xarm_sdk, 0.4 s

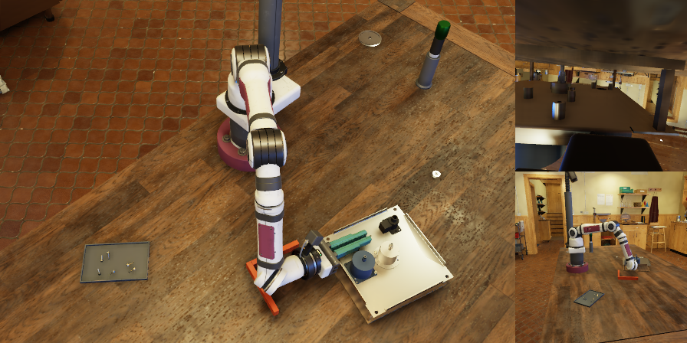R 404 -36 821, 26 95 -15, -96 27 0, 6. Camera 673 -657 1880, -42 44 -79, 70 71 2
arm.set_servo_cartesian([403.6, -36.4, 821.2, 179.6, 81.3, -105.8])
arm.set_gripper_position(65)

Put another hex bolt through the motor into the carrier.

arm.set_servo_cartesian([406.5, -38.4, 840.3, 221.5, 72.5, -62.1])
arm.set_gripper_position(47)
